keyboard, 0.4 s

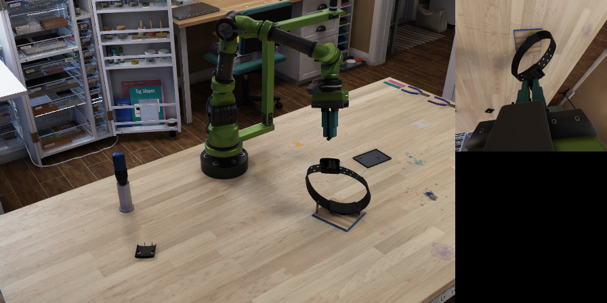R 276 731 1308, 1 93 -36, 84 -20 -50, 10. Camera 1757, -1 52 86, 100 3 0

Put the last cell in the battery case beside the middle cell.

> a13 f37 s46 i2 q19 l2 x2
